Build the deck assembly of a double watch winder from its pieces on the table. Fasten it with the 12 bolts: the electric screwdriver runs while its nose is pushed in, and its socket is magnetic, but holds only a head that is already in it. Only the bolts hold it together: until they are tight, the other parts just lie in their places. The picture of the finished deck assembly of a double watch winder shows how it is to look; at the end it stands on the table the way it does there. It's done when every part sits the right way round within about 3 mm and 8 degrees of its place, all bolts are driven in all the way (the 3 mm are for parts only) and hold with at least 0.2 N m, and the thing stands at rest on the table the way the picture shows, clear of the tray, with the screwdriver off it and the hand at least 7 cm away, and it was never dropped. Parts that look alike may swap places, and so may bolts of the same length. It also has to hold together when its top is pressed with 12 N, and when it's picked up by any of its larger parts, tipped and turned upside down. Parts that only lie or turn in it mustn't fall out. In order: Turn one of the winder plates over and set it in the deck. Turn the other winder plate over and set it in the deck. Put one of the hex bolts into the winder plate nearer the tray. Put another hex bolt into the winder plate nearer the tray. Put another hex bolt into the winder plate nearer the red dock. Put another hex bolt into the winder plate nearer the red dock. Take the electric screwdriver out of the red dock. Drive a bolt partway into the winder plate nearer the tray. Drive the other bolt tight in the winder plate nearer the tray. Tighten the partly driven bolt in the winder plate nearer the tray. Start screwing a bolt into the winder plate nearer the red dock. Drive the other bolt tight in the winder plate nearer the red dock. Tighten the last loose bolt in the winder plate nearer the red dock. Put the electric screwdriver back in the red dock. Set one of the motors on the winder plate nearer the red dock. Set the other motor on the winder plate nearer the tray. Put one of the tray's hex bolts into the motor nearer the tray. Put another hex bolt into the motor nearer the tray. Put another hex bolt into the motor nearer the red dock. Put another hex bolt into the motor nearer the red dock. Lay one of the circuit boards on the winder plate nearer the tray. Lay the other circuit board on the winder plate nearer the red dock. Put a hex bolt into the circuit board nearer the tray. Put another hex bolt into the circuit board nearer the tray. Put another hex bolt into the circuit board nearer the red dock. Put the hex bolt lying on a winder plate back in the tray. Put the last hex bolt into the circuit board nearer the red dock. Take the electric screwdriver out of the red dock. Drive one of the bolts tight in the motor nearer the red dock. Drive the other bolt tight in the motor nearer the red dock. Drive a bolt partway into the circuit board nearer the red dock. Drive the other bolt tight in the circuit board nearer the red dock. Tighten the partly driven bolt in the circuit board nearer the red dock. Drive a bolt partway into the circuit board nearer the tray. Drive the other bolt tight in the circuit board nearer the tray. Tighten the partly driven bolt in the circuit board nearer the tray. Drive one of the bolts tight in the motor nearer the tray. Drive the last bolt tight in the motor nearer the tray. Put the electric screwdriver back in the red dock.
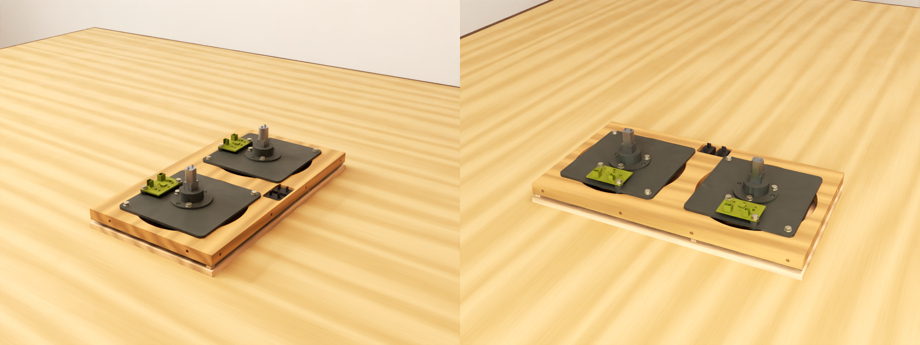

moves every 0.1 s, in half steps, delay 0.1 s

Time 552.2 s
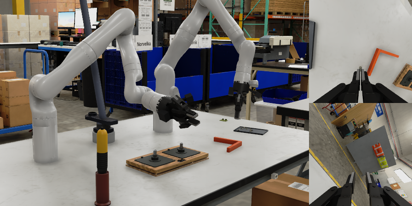C510 R534577598564515424477410463025e464494691 L592601724484595472464468413002e561465771

R538506552511480520500 L459488459479558487500
R532508555512480522500e458448482 L459490459478558485500
R531506556512480522496 L460490460478556485500
R529508560513478523500 L459490459477558484500
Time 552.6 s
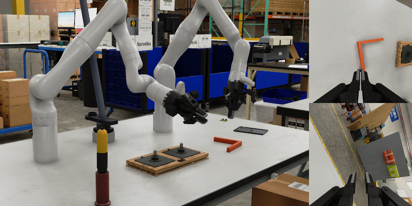C510 R541579610570531436497411454016e457484688 L583599716481592465428463442002e560465776

R530508562516478523500 L459488456475560482500
R529508563518478525496 L456488456475560482500
R525510565519476526500e465454451 L458488457472558479500e517520542
R522508564522474526500e468454437 L458488457471560478500
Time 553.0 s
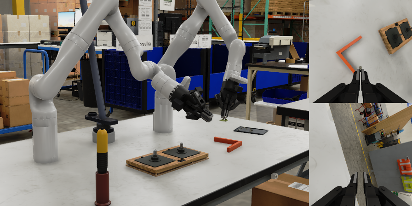C510 R548581624572550453521419445012e449475680 L573596706477588458406469487002e562468782

R519508564523474525500e475462438 L459488456473558476500
R516506564523476522500 L462490459475552479500
R512506560523478522500 L466494463477544481500
R511504556523478519503 L467494468478542482500
